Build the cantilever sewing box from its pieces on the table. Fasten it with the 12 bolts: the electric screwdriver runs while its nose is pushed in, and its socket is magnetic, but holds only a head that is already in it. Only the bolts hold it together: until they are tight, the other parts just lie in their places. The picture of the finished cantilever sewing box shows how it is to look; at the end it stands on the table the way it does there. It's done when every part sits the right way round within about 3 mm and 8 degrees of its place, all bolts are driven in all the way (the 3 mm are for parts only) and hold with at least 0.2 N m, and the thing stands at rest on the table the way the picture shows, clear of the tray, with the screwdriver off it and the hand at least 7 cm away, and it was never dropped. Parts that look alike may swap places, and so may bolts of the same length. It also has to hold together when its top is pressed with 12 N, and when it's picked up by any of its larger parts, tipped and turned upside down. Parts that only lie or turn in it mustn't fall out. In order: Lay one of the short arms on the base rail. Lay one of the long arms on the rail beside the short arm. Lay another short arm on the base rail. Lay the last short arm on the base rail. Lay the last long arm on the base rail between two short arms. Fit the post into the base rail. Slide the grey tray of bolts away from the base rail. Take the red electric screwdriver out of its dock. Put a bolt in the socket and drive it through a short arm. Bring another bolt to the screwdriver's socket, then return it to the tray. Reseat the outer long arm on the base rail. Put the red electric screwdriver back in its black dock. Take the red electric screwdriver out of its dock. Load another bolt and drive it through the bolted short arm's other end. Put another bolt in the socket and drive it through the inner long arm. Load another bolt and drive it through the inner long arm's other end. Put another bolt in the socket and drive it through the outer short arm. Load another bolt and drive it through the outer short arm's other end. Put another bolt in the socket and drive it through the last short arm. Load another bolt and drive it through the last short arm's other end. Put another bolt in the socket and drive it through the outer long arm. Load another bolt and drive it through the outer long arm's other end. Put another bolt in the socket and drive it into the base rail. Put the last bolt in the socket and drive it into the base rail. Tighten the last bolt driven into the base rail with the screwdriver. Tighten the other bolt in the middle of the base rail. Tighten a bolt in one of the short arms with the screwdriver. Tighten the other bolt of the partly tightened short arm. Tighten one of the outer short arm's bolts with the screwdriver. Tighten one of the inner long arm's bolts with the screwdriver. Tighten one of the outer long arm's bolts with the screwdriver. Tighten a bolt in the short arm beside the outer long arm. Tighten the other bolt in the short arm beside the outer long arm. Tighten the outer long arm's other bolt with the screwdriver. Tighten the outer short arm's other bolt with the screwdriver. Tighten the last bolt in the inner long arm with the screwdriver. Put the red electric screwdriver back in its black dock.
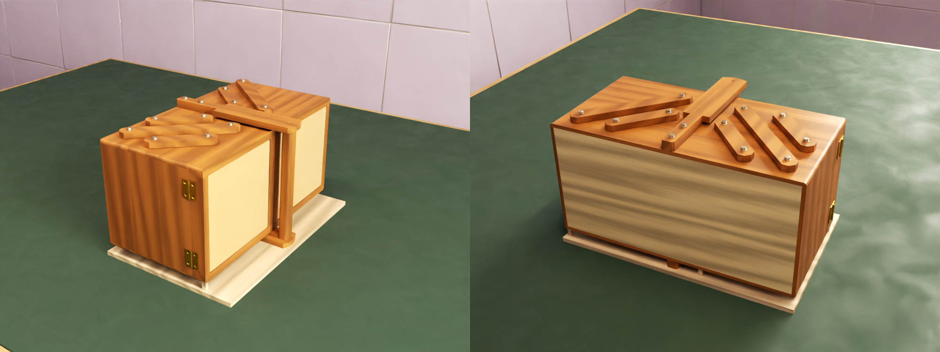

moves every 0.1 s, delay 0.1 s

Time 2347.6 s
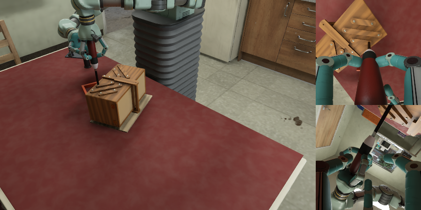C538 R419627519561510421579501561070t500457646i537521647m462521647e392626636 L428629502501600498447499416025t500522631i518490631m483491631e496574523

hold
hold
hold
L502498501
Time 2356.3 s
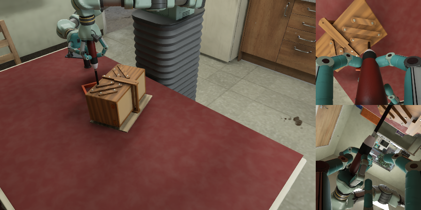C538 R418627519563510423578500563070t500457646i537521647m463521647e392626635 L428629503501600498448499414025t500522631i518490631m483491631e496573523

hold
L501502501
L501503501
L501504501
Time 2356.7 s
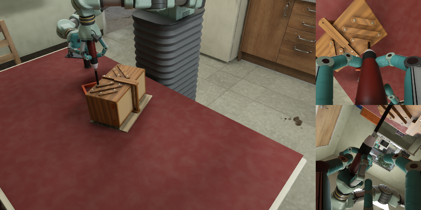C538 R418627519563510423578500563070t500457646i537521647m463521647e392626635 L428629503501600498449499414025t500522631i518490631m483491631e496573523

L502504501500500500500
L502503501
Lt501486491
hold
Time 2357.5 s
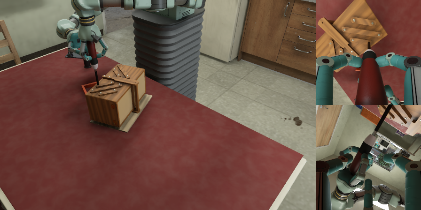C538 R418627519563510423578500563070t500457646i537521647m463521647e392626635 L428630503501600498449499414025t500522631i518490631m483491631e496574523

hold
hold
hold
hold
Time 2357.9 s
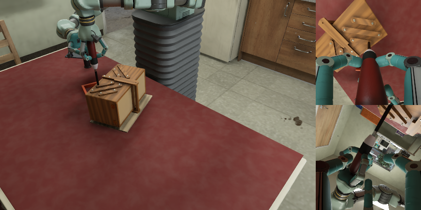C538 R418627519563510423578500563070t500457646i537521647m463521647e392626635 L428630503501600498449499414025t500522631i518490631m483491631e496574523

hold
L502498501
hold
hold
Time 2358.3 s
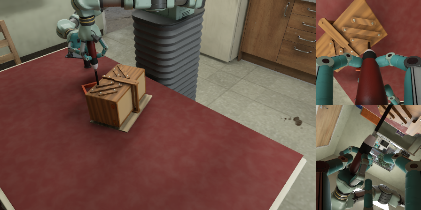C538 R418627519563510423578500563070t500457646i537521647m463521647e392626635 L428630503501600498448499414025t500522632i518490631m483491631e496574523

hold
hold
hold
hold
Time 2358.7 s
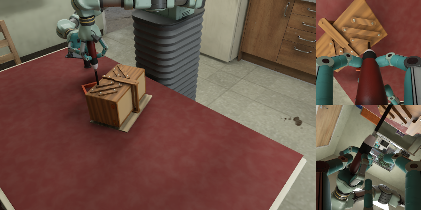C538 R418627519563510423578500563070t500457646i537521647m463521647e392626635 L428630503501600498449499414025t500522632i518490631m483491631e496574523

hold
hold
hold
hold
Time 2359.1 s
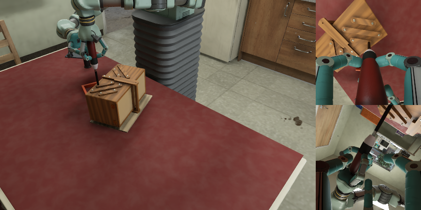C538 R418627519563510423578500563070t500457646i537521647m463521647e392626635 L428630503501600498449499414025t500522632i518490631m483491631e496574523

hold
hold
hold
hold
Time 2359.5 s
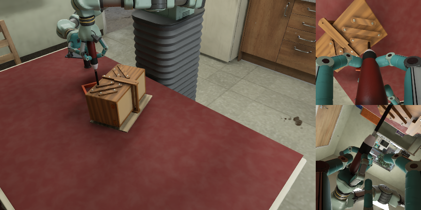C538 R418627519563510423578500563070t500457646i537521647m463521647e392626635 L428630503501600498449499414025t500522632i518490631m483491631e496574523

Lt501485490i479514482
Lt501485490
Lt501485490
Lt501485490
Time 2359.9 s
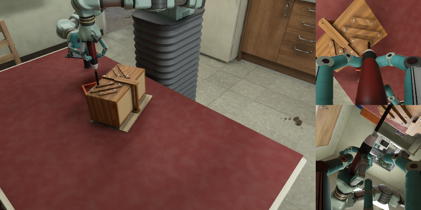C538 R418627519563510423578500563070t500457646i537521647m463521647e392626635 L428630503501600498449499414025t500522632i518490631m483491631e496574523

Lt501485490
R505501497 L502497501t501485490
R509503493 Lt501485490
R515507485 Lt501485490
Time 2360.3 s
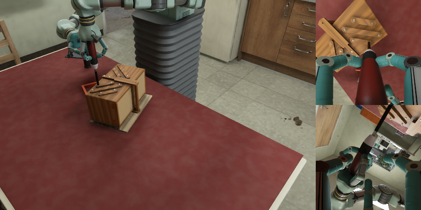C538 R419628519563510423578500563070t500457646i537521647m463521647e392626635 L428630503501600498449499414025t500522632i518490631m483491631e496574523

R520510479500501500500 Lt501485490
R524512474 Lt501485490
R525513472t500502500i498499500m503498500 Lt501485490
R523511474t500505500i494496499m507496499 L502498502t501485490
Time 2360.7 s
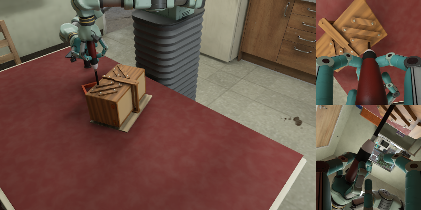C538 R425631511562510422578500562069t500457646i537521647m463521647e397628628 L428630502501600498449499414025t500522632i518490631m483491631e496574523

R520509478500501500500t500513497i483490495m517490495 L502500502t501485490
R515506486t500522494i474485490m526485490 L501501502t501485490
Rt500527491i469482486m530483485 L501503502t501485490
Rt500516495i485491494m515491493 L500504502i480514483
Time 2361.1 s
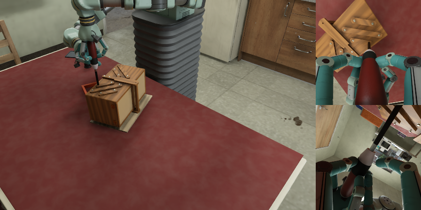C538 R428634506561510422579500561032t500469644i517510641m482511642e400629623 L428630502501600498449499414025t500522632i518490631m483491631e496574523

R507500500500500500500t500518495i491494497m508491497 L500505502t501485490i480513483
Rt500513497i500497501m500495501 Lt501485490
Rt500509499i505500503m495498503 L500504503500500500500t501485490i480512484
R507499499t500504500i510502504m490501504 Lt501485490
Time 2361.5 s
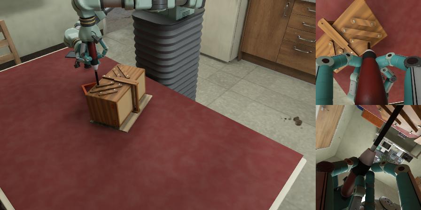C538 R428634506560510421580501560023t500470645i510509640m490510640e400629622 L428630502501600498449498414025t500522632i519491631m484491631e496574523

Rt500503500i511503505m489502505 Lt501485490
hold
R508499500i504502501m495501501 Li479513483
Rm498500500 L500504503
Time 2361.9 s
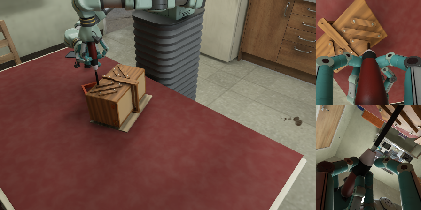C538 R428634505560510421580501560036t500469646i520512645m480513645e400629622 L428630502501600498450498414025t500522632i518490631m483491631e497574523

hold
Lt501485490
R507499500 Lt501485490
Lt501485490m514508490
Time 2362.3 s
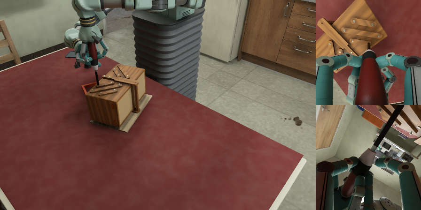C538 R428635505560510420580501560037t500469646i521512644m480512644e401629623 L428631502501600498450498414025t500522631i518490631m483491631e497574522

R508499500 L500504504t501485490
Lt501485490
Lt501485490i479513482
Lt501485490
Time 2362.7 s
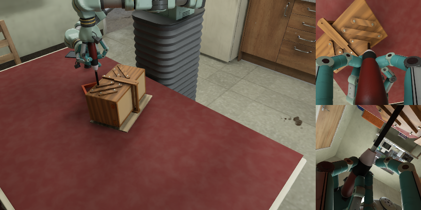C538 R428635505560510420580501560037t500469646i521512644m480513644e401630622 L428631502501600498450498414025t500522631i518490631m483491631e497575522

Lt501485490i479513483
L500503503t501485490i480513483
Lt501485490
Lt501485490
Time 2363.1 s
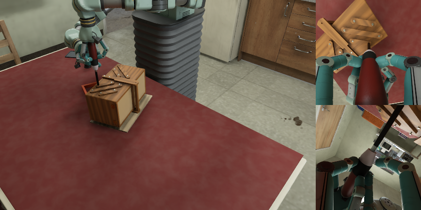C538 R428635505560510420580501560037t500469646i521512644m480513644e401630623 L428631502501600497450498414025t500522631i518490631m483491631e497575522

Lt501485490
Ri499499500m500499500 L500501503t501485490i484515485m517505490
Rt500507498i498499500m501499501 L500498504t501485490i485517485m518503490
R506497500t500505499i501500501m499500501 L501497504t501485490i483516485
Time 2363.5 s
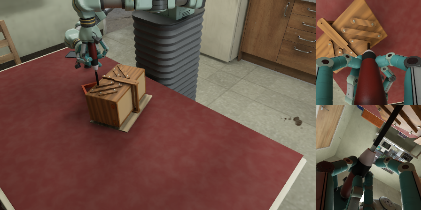C538 R429635505560510421580501561038t500467647i521512644m480512644e401630622 L428631502500600497450498414026t500522631i517488631m482493631e497575522

Rt500502499i505503501m495502501 L501496503t501485490
Rt500491500i515509502m485508502 Lt501485490m515505491
Rt500489500i516509501m483509502 Lt501485490
Rt500489500i512507501m481511502 Lt501485490
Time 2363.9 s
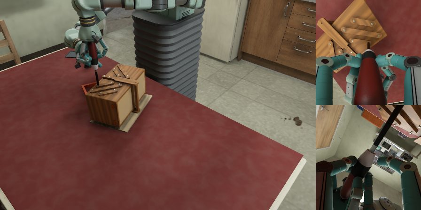C538 R429635505561510421579500561050t500463646i529517646m476515645e401629622 L428630502500600498449498414026t500522632i518489631m483492631e497574522

Rt500494500m483507501 Lt501485490
Rt500499501m487504501 Lt501485490i481515484
Rm498500500 Lt501485490i480516483
Rm504498500
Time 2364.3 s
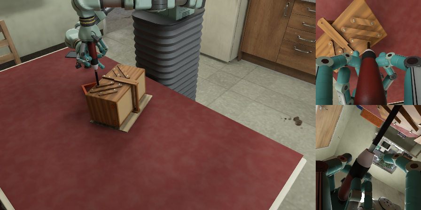C538 R430634505561510421579500561075t500456647i537521646m457524647e401629622 L428630502500600498449498414026t500523632i518489631m483492631e496574523

Rt500501500m506497500 Li481516484m514504491
hold
Li481516483
hold
hold
